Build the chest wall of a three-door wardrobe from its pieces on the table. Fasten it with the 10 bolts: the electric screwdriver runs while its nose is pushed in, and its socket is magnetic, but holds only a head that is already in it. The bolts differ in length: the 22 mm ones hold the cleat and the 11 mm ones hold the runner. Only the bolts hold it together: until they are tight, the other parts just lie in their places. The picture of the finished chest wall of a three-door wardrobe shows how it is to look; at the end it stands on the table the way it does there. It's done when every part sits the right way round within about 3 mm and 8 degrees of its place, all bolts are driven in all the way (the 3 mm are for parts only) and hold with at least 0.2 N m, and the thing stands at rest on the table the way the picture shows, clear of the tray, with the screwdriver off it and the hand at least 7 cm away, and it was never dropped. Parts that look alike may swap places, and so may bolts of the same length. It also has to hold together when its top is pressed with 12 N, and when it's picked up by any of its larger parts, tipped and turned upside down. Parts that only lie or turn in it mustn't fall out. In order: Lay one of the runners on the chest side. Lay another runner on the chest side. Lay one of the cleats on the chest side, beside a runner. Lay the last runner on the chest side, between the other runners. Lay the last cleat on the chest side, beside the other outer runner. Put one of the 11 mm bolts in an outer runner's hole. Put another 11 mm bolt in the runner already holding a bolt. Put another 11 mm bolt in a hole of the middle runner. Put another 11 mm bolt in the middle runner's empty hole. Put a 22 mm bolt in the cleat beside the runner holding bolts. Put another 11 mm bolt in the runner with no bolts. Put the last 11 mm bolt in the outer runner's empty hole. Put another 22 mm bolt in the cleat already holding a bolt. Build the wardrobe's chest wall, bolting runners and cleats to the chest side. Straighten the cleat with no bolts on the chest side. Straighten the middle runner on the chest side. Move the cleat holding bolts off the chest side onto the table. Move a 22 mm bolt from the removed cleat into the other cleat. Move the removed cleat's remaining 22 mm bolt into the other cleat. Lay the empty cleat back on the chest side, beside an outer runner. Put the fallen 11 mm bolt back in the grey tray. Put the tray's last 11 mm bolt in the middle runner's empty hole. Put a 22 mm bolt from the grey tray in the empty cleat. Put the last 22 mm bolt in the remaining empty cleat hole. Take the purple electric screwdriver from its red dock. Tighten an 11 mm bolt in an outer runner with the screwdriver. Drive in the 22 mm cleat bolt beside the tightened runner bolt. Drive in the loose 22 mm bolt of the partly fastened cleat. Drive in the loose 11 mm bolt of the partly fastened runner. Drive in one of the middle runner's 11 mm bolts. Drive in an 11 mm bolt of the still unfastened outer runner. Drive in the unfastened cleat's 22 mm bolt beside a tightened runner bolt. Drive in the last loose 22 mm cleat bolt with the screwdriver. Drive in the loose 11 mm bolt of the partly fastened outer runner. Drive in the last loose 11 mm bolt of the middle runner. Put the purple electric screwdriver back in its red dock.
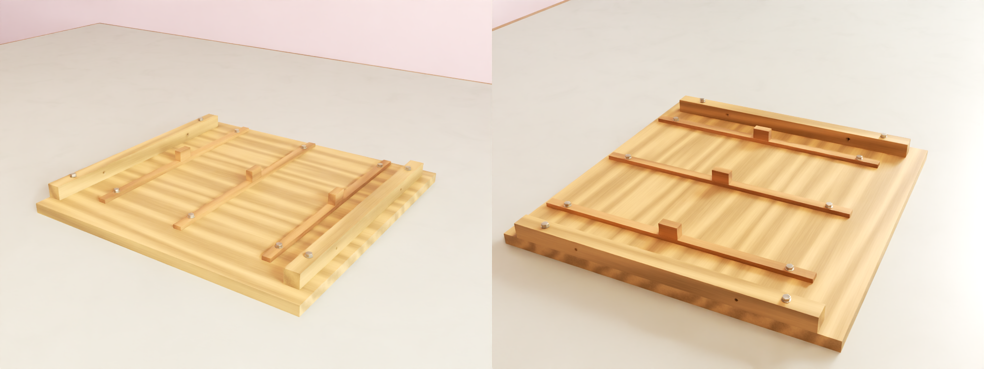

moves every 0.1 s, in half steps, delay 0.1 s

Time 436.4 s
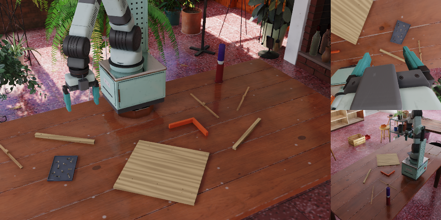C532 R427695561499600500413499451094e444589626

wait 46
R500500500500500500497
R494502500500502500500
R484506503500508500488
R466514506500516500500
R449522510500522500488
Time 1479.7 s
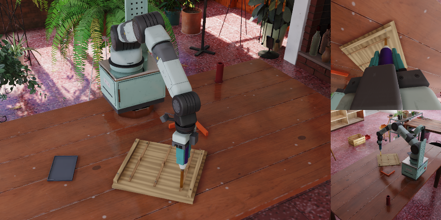C532 R519729528500600499454499411035e486629591

hold
hold
hold
R500508502
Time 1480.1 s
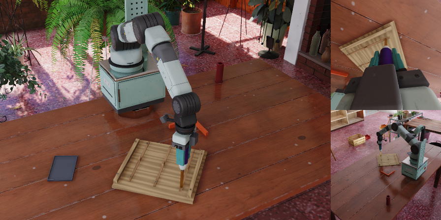C532 R519730528500600499454499411035e486630591

hold
hold
hold
hold
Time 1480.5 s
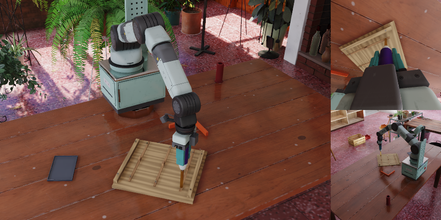C532 R519730528500600499454499411035e486630591

hold
hold
hold
hold
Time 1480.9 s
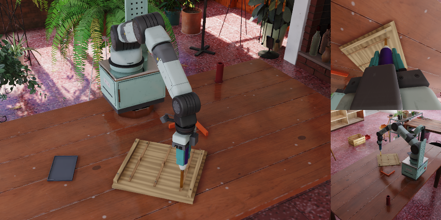C532 R519730528499600499454499411035e486630591

hold
hold
R498502502
R498500502
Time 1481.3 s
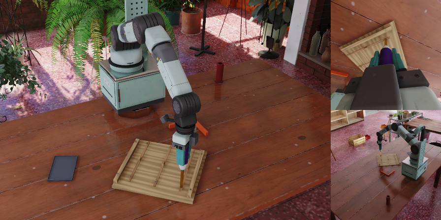C532 R519730528499600499454499411035e486630591

R498502502500496500500
hold
R500504500502496500500
R500504500502496500500
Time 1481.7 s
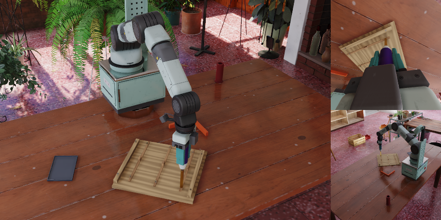C532 R518729528500600499455499410035e486629591

hold
hold
hold
hold
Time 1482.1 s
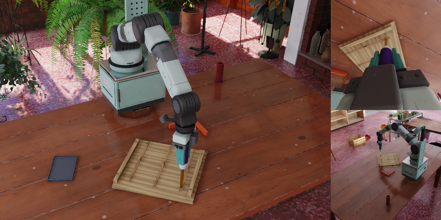C532 R519729528500600499457499410035e486629591

hold
hold
hold
R500492502
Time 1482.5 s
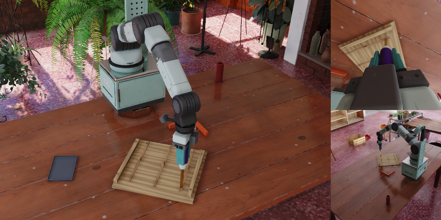C532 R519729528500600499457499410035e486629591

R500476502500496500500
R500472500
hold
hold
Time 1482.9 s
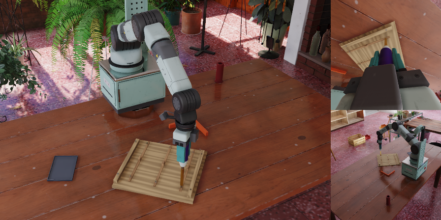C532 R519726528500600499459499409035e485627592

hold
hold
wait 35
R494490502
R488480503
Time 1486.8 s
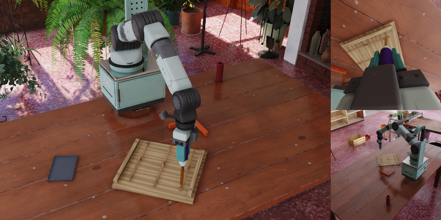C532 R518725528500600499459499409035e485627592

R466474506500502500500
R445478510500506500500
R429488515500508500500
R425498519500506500500
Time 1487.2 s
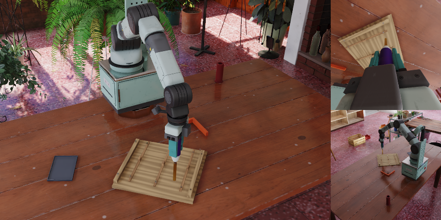C532 R510721530500600499456499410035e481622594

R439502516502504502500
R459502511
R482502505
hold
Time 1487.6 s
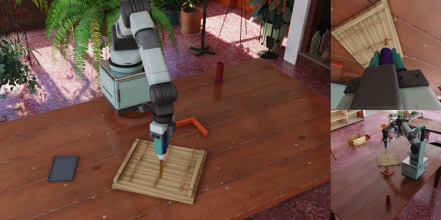C532 R499722533499600500454499411035e475617595

R500498500
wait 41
R494500502
R484506505
R480510507
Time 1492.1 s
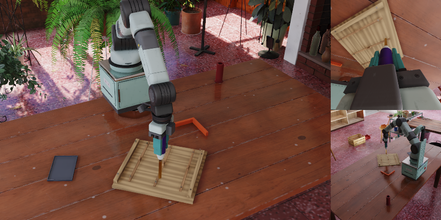C532 R498722533499600500454499411035e474617595

R482512507
R490508505
hold
hold
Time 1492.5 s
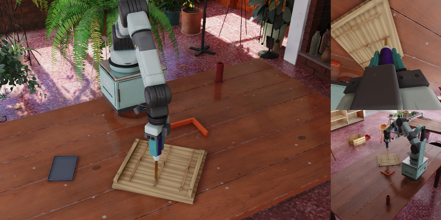C532 R495725534499600500454499411035e473616595

hold
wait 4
R500502502
R500506502
R500510500
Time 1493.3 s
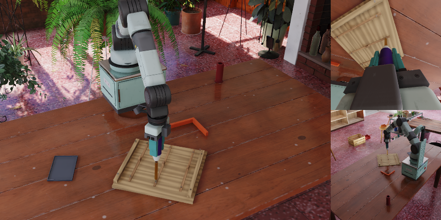C532 R495726535499600500454499411035e473617595

R500510498
R500510500
R500510500
R500510502
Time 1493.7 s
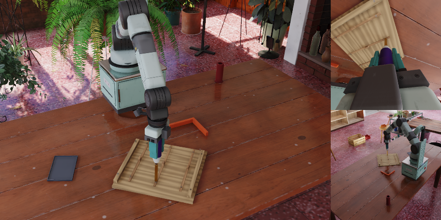C532 R495727534499600500454499411035e473618594

R500510502
hold
R498508502500500500500
hold
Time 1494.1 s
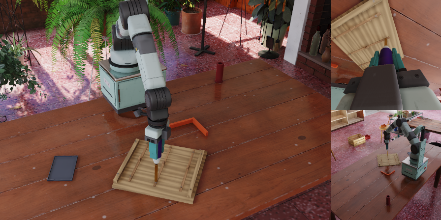C532 R495728534499600499454499411035e473618594

hold
R498508500
hold
R502510502
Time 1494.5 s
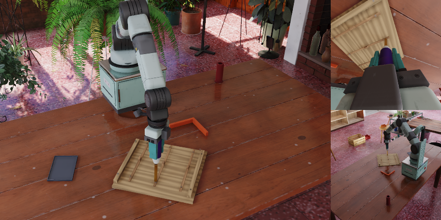C532 R495728534498600499454499411035e473618594

hold
R500508502
hold
R500508502
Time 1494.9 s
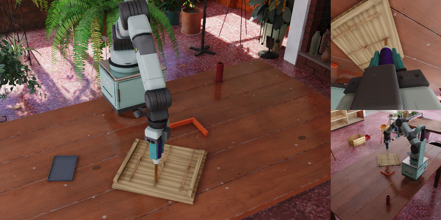C532 R495729534499600499454499411035e473618594

hold
hold
hold
hold
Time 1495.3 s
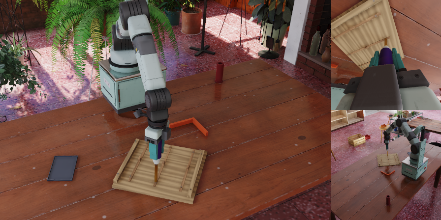C532 R495729534499600499454499411035e473618594

hold
hold
hold
hold
